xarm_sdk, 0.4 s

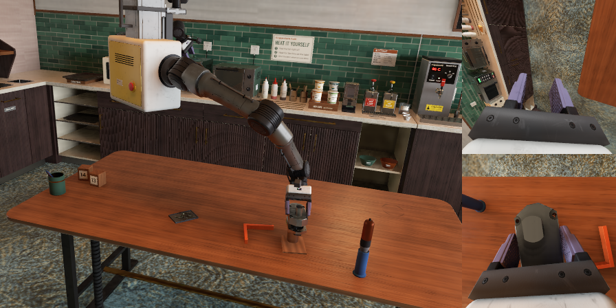R 292 -658 160, -40 -41 -82, -71 70 0, 70. L 527 403 648, 56 15 -82, -79 -21 -58, 43. Base. Camera -860 -1482 867, 65 69 -33, 74 -67 6
right.set_servo_cartesian([292.2, -657.8, 160.3, 180.0, -34.9, -134.8])
right.set_gripper_position(633)
left.set_servo_cartesian([526.9, 402.8, 648.1, -144.7, 0.0, -74.8])
left.set_gripper_position(386)
base.move(0.0, 0.0, 0.0)

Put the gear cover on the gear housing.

right.set_servo_cartesian([294.0, -658.7, 160.9, 180.0, -34.9, -134.8])
right.set_gripper_position(544)
left.set_servo_cartesian([526.9, 402.6, 648.3, -144.7, 0.0, -74.8])
base.move(0.2, 0.1, 0.0)
